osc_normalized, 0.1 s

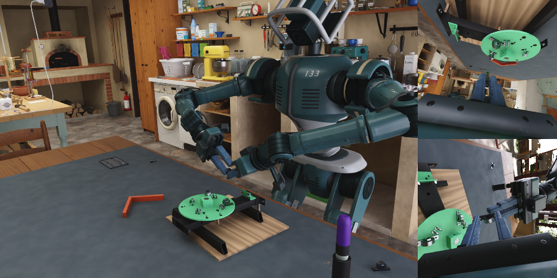R 432 -14 205, 2 83 -56, 1 56 83, 30. L 440 25 195, -1 -83 -56, 100 -1 1, 10. Base. Camera 1096 737 584, -60 -75 -28, -77 63 -5

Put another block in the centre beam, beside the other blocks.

[0.003, 0.010, -0.008, 0.000, 0.000, 0.000, 0.45, 0.000, 0.000, 0.000, 0.000, 0.000, 0.000, 1.00, 0.000, 0.000, 0.000]
